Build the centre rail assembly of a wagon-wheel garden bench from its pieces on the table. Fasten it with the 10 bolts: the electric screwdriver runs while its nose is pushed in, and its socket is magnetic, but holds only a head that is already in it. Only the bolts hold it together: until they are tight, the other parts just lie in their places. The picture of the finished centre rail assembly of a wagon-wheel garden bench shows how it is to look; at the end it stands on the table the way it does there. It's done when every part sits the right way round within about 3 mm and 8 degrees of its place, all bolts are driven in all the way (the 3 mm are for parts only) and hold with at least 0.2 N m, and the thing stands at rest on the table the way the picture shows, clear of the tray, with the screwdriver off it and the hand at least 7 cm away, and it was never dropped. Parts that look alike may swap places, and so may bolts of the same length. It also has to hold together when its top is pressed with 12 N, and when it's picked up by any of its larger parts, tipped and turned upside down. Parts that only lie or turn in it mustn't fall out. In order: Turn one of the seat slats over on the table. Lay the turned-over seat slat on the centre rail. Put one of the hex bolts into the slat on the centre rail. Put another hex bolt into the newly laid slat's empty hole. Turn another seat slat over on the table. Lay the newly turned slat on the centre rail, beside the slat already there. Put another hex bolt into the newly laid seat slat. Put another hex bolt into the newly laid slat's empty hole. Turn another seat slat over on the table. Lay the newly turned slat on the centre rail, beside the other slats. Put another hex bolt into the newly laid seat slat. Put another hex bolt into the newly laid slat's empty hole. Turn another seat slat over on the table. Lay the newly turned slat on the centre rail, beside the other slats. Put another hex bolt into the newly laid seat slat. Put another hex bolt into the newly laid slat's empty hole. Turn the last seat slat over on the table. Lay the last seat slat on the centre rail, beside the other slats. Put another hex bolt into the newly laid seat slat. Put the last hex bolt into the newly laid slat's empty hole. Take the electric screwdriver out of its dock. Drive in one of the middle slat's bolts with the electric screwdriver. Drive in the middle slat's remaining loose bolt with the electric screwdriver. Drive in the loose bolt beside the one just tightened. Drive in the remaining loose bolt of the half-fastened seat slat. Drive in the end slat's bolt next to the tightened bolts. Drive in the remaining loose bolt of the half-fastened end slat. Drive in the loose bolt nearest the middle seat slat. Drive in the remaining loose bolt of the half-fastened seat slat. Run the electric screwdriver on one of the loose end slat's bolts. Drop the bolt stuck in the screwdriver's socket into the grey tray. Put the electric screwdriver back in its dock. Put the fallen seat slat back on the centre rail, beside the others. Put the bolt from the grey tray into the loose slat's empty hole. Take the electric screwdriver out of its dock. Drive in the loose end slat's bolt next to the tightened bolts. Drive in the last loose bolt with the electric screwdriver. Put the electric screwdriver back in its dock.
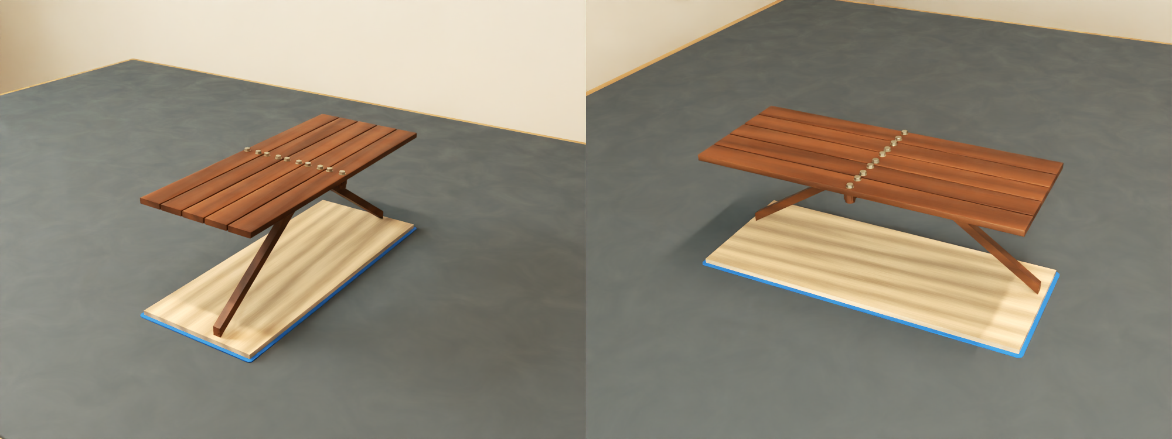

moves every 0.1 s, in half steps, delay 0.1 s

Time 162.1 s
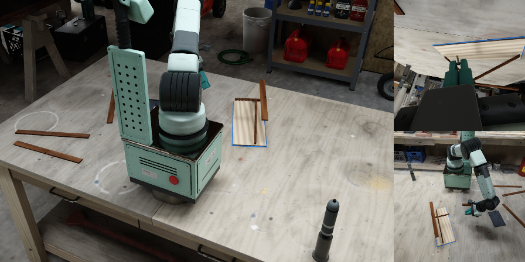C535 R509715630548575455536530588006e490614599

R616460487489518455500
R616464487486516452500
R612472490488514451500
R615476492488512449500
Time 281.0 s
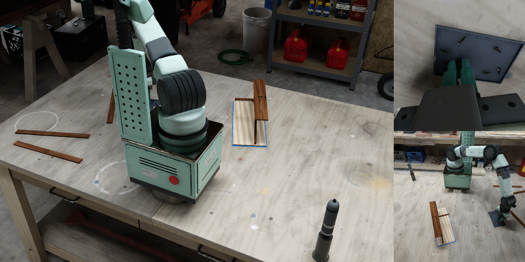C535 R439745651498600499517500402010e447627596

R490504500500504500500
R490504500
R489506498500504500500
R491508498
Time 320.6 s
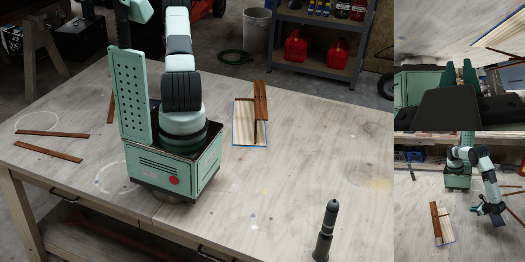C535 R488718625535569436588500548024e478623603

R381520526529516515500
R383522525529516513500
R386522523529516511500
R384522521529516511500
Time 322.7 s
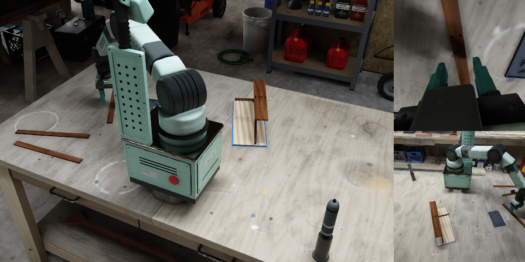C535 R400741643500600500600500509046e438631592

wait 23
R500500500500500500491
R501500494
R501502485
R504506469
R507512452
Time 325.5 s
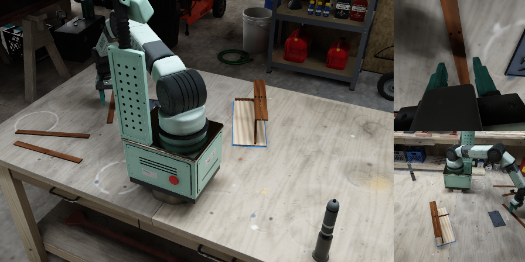C535 R400742640500600500600500509045e437629591

R507514431
R504518416500502500500
R504520416
R507520433
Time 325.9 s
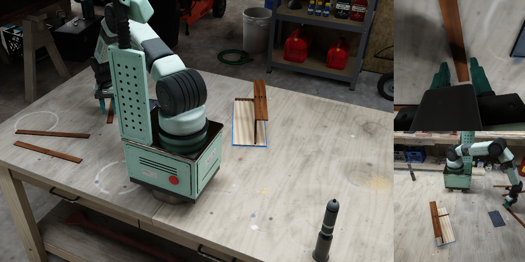C535 R401745626500600500600500508037e435623588

R506518456
R501516475
R500510488
R501504496
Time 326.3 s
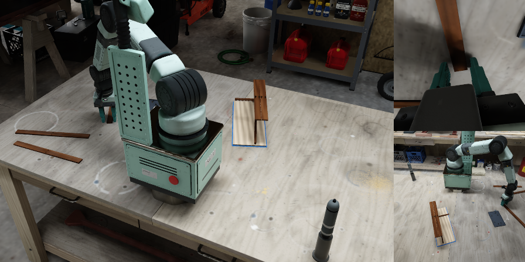C535 R402749618500600500600500508037e432622585

hold
R500500500
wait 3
R500502500
R500504500
R500504502
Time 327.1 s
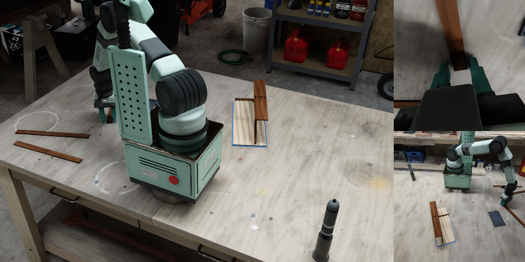C535 R402749618500600500600500508037e432622585

R500504502
R500506500
R500506500
R500506500
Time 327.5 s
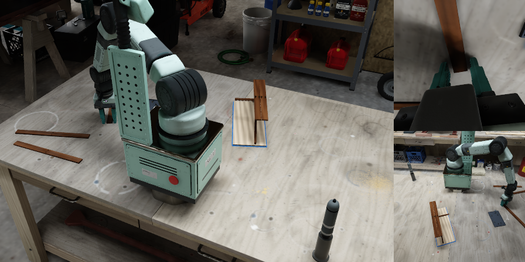C535 R402750618500600500600500508037e432623585

R500500500
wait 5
R500500502500500500463
hold
hold
hold
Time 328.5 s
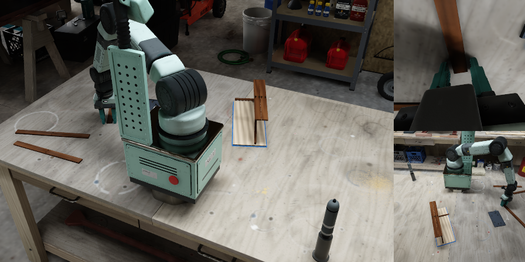C535 R402750618500600500600500508025e432623585

hold
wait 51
R500498500
R500490498498500498500
R500476498492500500500
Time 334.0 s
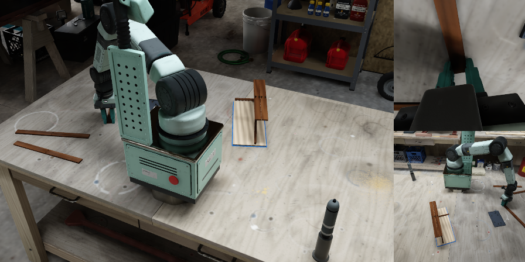C535 R402750618500600500600500508023e432623585

R500456500485500499500
R502436500479500498500
R500412498471500498500
R502392500465502499500
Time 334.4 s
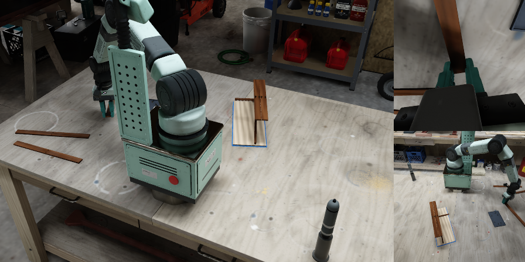C535 R402740617502599488600499508023e436619586

R503380495461508500500
R506378489459512498500
R508378480455520499500
R513380473449528502500
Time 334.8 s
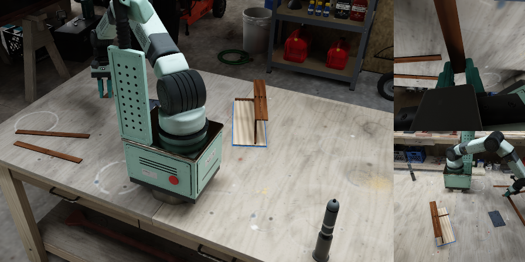C535 R403715616501592462600500502023e445613589

R514384467448536506500
R513388465449540508500
R511400463449544512500
R507414462452546516500
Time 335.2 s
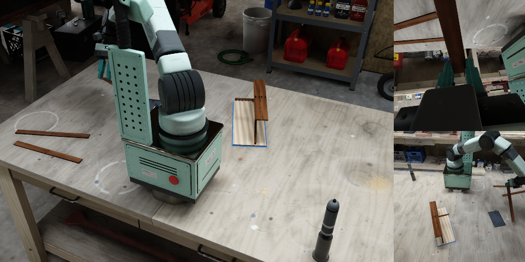C535 R406692609484573434597500476023e456608591

R505424462453550520500
R505436464456550523500
R508446466458550527500
R512454469461548530500
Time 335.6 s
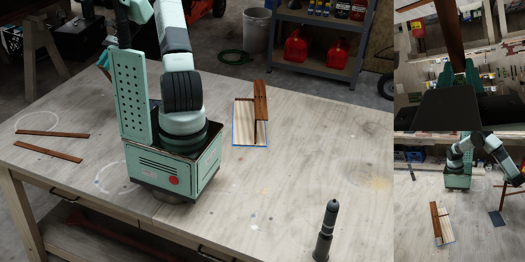C535 R407675601446541427580501440023e474600590

R519468474463548532500
R531484482466546535500
R549502492467544541500
R566514503470538545500
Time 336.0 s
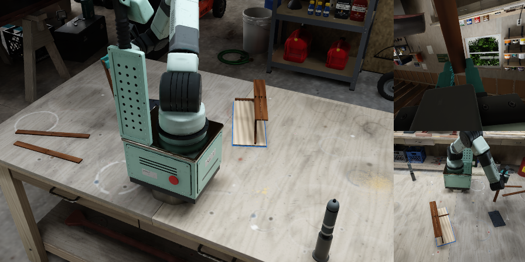C535 R413671597418507443557501418023e491601591

R585526518472530544500
R596532530480520541500
R603538539484512532500
R604538541490506520500
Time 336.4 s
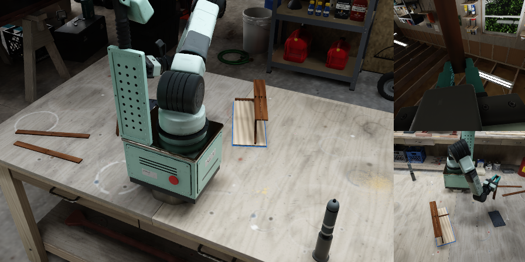C535 R430676601412477459542500409023e506615597

R602542541500502500500
R600548541508500480500
R596554542517500460500
R592560541522500449500
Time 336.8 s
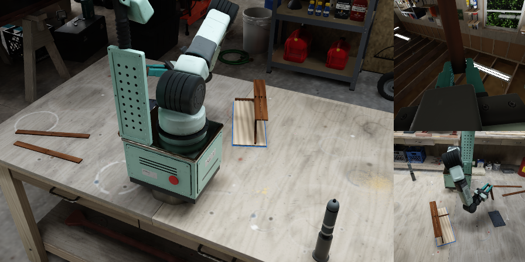C535 R453686611410483460541500409024e518625597

R585566540527500440500
R579570537528500435500
R569568529528500435500e467450490
R562568522528500437500
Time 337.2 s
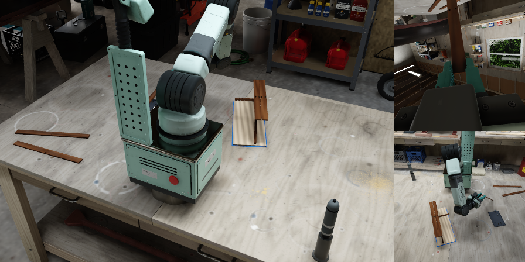C535 R468699618411524461541500409024e517619595

R553568520528500435500
R549570521528500435500
R543572520526500436500
R541578522528500435500
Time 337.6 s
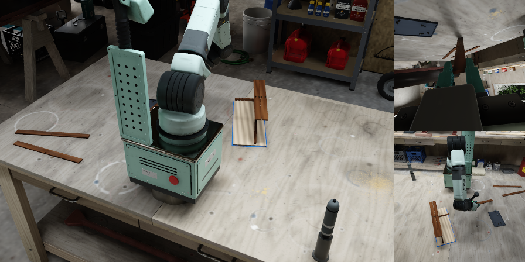C535 R480715623435570471540500409024e506608593

R537580521528500435500
R534584520528500435500
R530592517526500436500
R525598511525500442500
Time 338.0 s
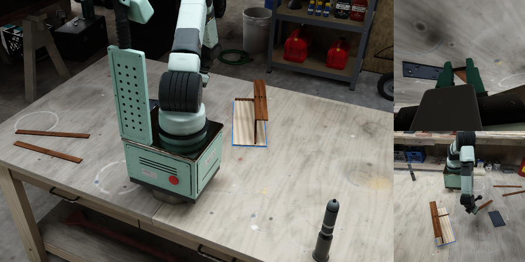C535 R488732627473595487540499409024e492606595

R515590505519500453500
R508574500514500467500
R502554500510500478500
R502530500506500489500
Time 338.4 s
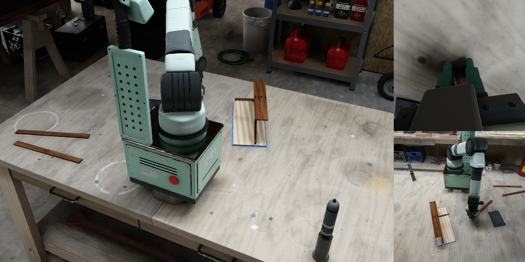C535 R490747628496600498541499409024e482612598

R500514498503500493500
R500506498
hold
hold
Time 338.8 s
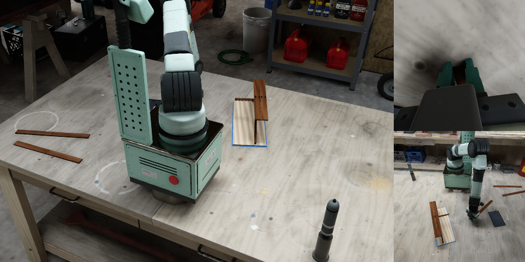C535 R490749628500600500540500409023e478615600

hold
hold
R500500500500500500514
hold
R500500500
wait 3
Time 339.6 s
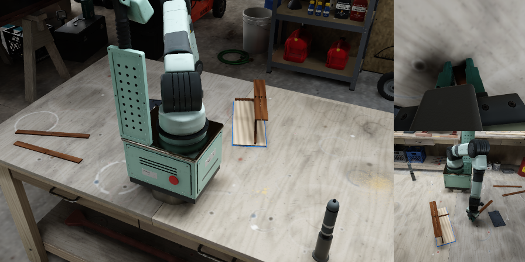C535 R490749628500600500540500409037e478615600

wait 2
R496500499
R489500496
R478498490
R458496482
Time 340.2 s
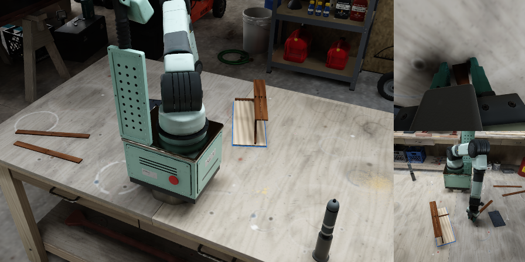C535 R489749627500600500540500409037e477615599

R440496475
R427498470
R429500469
R435500472
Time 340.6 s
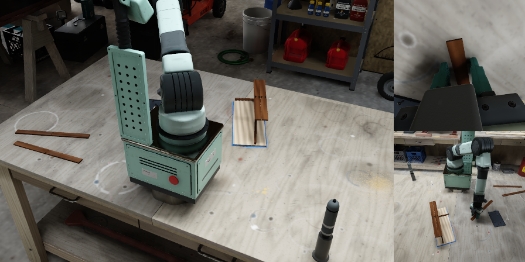C535 R478749623500600500540500409037e470613597

R448500476
R466500484
R482500491
hold
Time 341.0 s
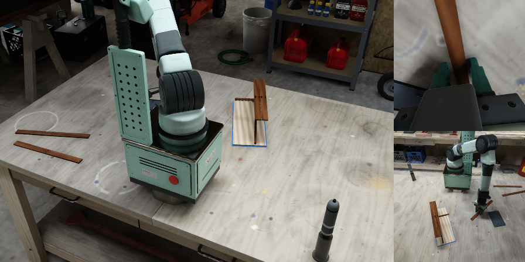C535 R467749618500600500540500409037e462612595

hold
R500500500
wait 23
R500502500
R498504502500498500500
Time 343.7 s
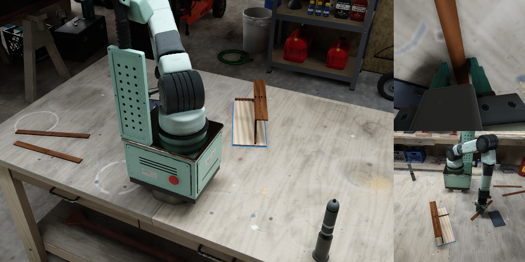C535 R466749617500600500540500409037e462612595

R498504500
R498504498
R500506498
R500506498
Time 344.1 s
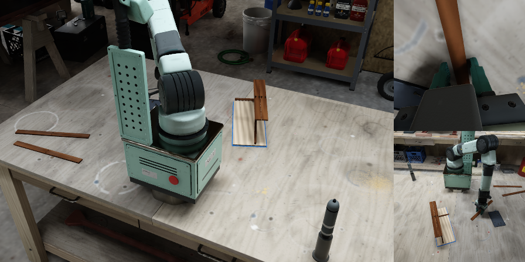C535 R466750617500600500541500409037e462612595

R502504500
R500500500
hold
hold
hold
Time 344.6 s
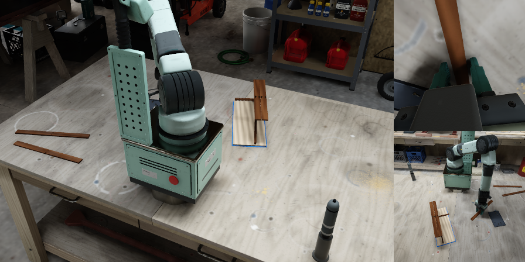C535 R466750617500600500541500409037e462613595

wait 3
R500498500
R500494500500500500463
hold
hold
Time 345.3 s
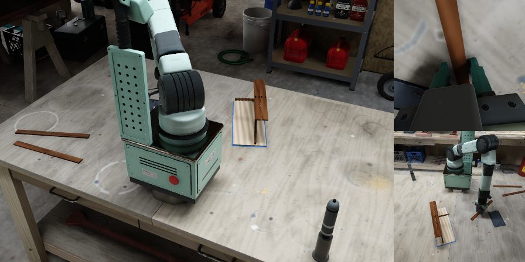C535 R466749617500600500541500409026e462612595

hold
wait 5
R502496500
R502492500
R500482500
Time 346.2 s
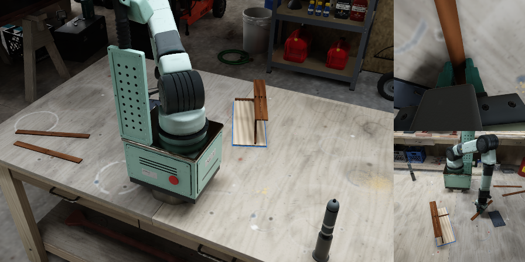C535 R466749617500600500541500409023e462612595

R500474500
R500470500
R500476500
R500486500
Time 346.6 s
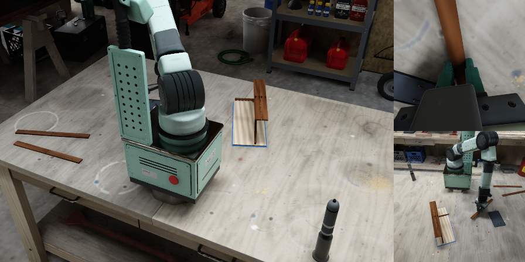C535 R466743617500600500541500409023e461607592

hold
hold
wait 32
R500496500
R500488500
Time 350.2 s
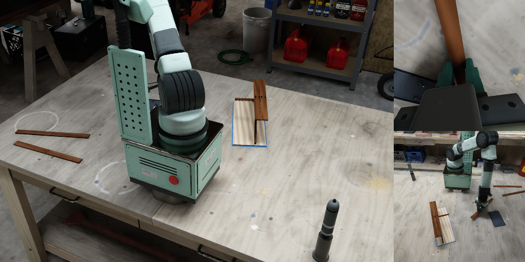C535 R466743617500600500541500409023e461607591

R504478501500496500500
R520466506502486502500
R541454512506474501500
R569448517509458502500
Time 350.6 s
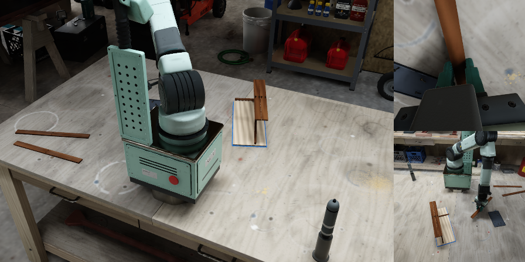C535 R469737618500600501547501412023e462603589

R587448517509446504500
R598448519507442503500
R599448517506444501500
R601450515504448497500
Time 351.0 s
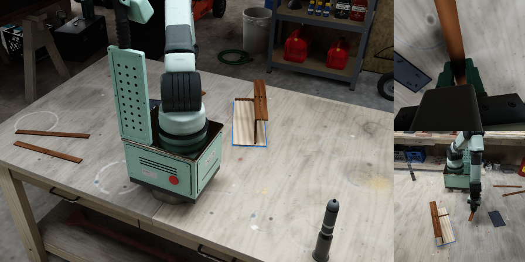C535 R489725622496600507580507440023e486592584

R602456512501452496500
R604460508498454492500
R607462505500460492500
R613464502500466492500
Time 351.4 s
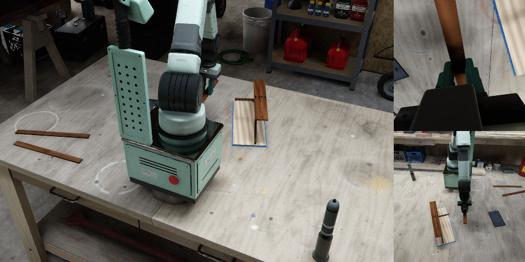C535 R508717624498600506594504466023e497589580

R616466501503470493500
R613472502503476495500
R607480503503480495500
R585496506504484497500
